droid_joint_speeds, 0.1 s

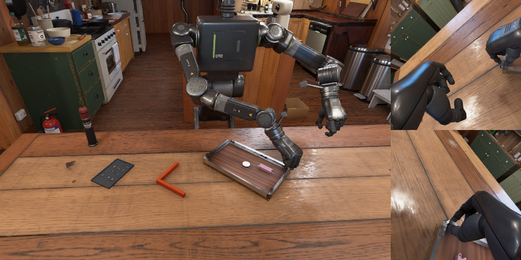R joints 58 -9 -74 52 38 -43 25, 539 195 48, 5 12 -99, 76 64 11, 0, tips 15 36 124, 16 54 126, 6 45 65, -10 42 57, -22 42 52. L joints 33 61 -33 113 46 -71 37, 475 329 162, 0 0 -100, -100 1 0, 19, tips 17 -23 106, 17 -71 107, 6 -44 74, -10 -40 66, -21 -39 59. Torso joints 321. Base. Camera 1195 -221 658, -84 5 -54, 6 100 0

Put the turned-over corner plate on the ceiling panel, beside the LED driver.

[-0.01, 0.01, -0.01, 0.04, -0.03, -0.02, 0.04, 1.00, 0.000, 0.000, 0.000, 0.000, 0.000, 0.000, 0.000, 0.000, 0.000, 0.000, 0.000, 0.000, 0.000, 0.000, 0.000, 0.00, 0.00, 0.00, 0.00, 0.00, 0.00, 0.00, 0.80, 0.000, 0.000, 0.000, 0.000, 0.000, 0.000, 0.000, 0.000, 0.000, 0.000, 0.000, 0.000, 0.000, 0.000, 0.000, 0.000, 0.000, 0.000, 0.00]
